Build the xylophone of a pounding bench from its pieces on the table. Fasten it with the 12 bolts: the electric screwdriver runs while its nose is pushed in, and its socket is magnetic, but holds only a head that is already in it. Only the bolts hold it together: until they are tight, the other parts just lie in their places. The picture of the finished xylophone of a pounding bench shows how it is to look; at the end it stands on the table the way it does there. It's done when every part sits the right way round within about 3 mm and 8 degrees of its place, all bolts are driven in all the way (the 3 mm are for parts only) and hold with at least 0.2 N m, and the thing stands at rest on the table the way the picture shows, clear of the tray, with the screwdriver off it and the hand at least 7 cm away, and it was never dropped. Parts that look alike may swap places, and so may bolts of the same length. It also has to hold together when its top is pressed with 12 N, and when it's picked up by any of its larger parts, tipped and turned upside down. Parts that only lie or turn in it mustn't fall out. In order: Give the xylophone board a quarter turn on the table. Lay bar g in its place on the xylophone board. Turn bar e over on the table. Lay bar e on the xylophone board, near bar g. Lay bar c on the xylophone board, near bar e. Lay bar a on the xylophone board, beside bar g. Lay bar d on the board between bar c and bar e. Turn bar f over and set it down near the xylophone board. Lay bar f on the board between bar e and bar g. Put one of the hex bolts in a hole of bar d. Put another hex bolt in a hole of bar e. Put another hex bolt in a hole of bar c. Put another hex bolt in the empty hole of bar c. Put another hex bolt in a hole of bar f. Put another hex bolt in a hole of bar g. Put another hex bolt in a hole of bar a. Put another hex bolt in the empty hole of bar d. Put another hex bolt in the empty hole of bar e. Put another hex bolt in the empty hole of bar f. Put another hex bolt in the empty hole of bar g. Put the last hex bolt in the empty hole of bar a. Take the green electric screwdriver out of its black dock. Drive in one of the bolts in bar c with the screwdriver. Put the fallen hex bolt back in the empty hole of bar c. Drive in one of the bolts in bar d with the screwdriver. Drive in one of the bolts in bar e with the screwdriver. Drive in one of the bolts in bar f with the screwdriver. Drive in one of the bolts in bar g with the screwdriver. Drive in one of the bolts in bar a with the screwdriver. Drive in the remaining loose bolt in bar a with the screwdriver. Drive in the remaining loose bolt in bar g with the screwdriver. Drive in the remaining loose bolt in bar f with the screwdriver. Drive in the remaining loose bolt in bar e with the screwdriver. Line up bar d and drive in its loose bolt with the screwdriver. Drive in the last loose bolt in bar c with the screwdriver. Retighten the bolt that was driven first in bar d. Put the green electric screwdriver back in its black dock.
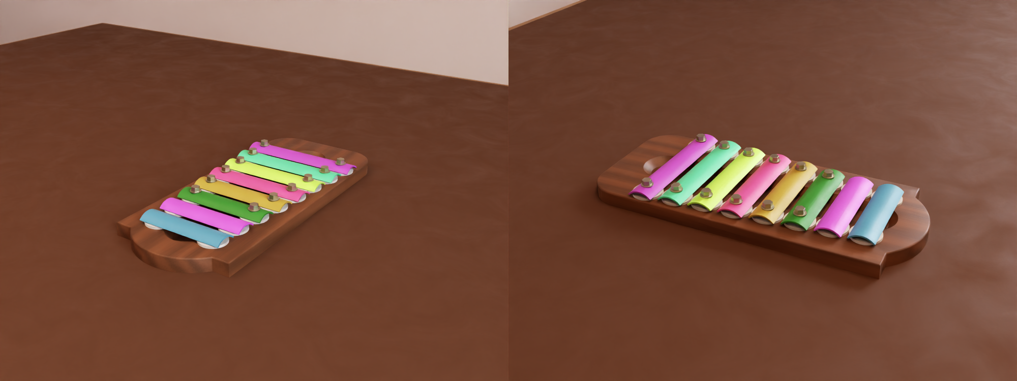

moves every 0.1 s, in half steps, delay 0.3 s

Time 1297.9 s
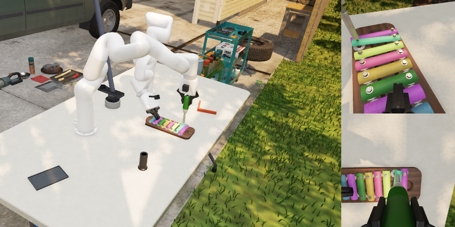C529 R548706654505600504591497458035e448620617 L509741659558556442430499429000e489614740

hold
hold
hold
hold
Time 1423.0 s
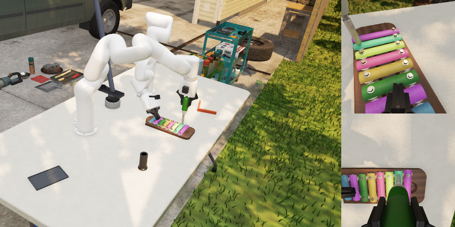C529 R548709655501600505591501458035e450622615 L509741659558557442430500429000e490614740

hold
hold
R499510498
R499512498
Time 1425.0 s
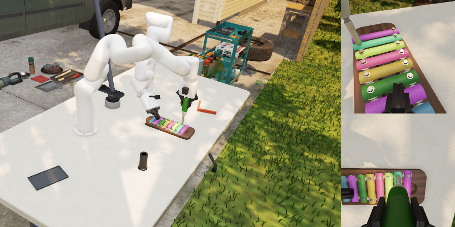C529 R548710655502600505591501458035e451622615 L509741659558557442430500429000e490614740

hold
hold
hold
hold
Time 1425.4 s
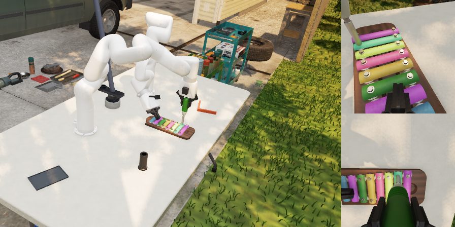C529 R548710655502600505591501458035e451622615 L509741659558557442430500429000e490614740

hold
hold
hold
hold
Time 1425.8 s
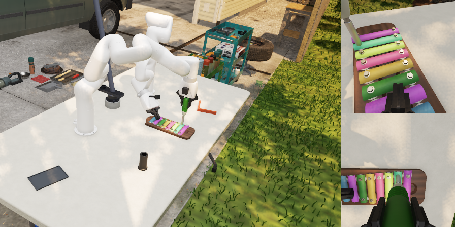C529 R548710655502600505591501458035e451622615 L509741659558557442430500429000e490614740

hold
hold
hold
hold
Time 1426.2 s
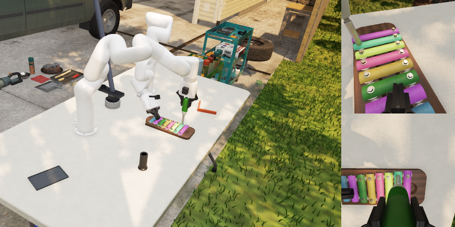C529 R548710655502600505591501458035e451622615 L509741659558557442430500429000e490614740

hold
hold
hold
hold
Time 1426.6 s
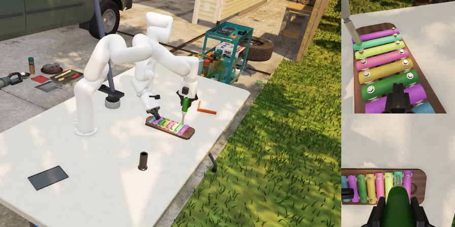C529 R548710655502600505591501458035e451622615 L509741659558557442430500429000e490614740

hold
hold
hold
R497508499
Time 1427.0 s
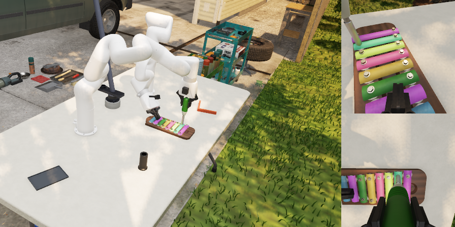C529 R548710655502600505591501458035e451622615 L509741659558557442430500429000e490614740

R497500499
R498490501
R500482500
R501472497502500499500
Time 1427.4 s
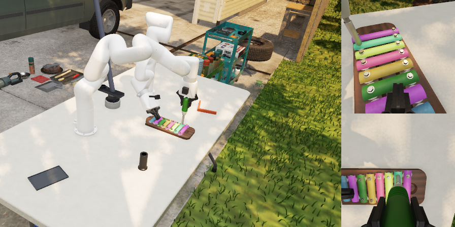C529 R548710655502600505591501458035e451622615 L509741659558557442430500429000e490614740

R507470488505500497500
R512482478511500495500
R512498468516500494500
R514500467517500493500
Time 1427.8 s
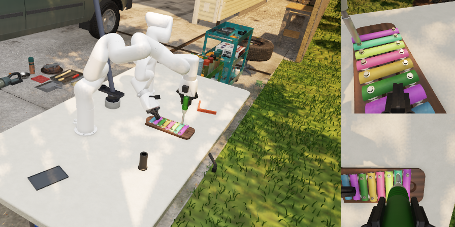C529 R548706654503600506591500458035e449621615 L509741659558557442430500429000e489614740

R514498474514500493500
R511500476513500494500
R506500484
hold
